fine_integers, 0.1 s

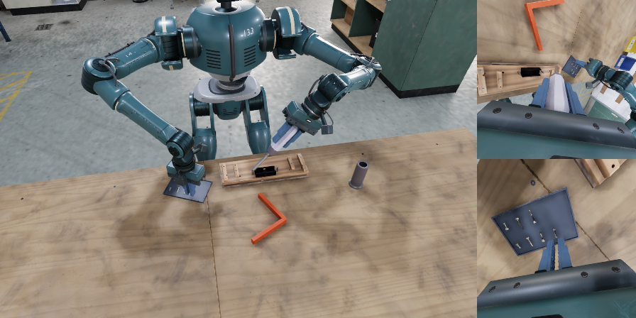R 474 -200 36, 0 0 -100, 51 86 0, 8. L 480 95 216, 0 -60 -80, -1 -80 60, 29. Base. Camera 1138 -128 819, -70 10 -70, 16 99 -2
47431,-19972,3632,8366,30256,6,793,48050,9486,21638,24962,-105,-29,2920,0,0,0

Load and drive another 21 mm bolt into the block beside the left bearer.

47024,-19553,2632,8370,30250,0,897,48030,9506,21722,24945,-106,-25,33,1,-6,-1
